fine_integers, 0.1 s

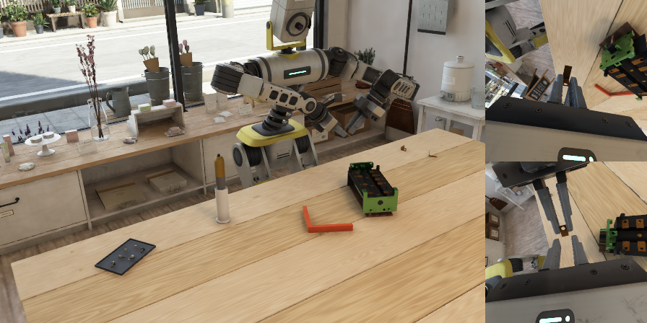R 309 47 181, -4 76 -65, 96 -14 -22, 22. L 315 85 184, -26 -56 -79, 97 -15 -21, 13. Base. Camera 1536 -977 760, -82 42 -40, 48 88 -5
30922,4683,18085,-18593,-14480,-6302,2218,31537,8491,18417,20286,18645,-8770,1302,0,0,0

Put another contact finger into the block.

30884,4892,17835,-18593,-14478,-6298,2218,31544,8500,18424,20287,18644,-8771,8,-5,3,1
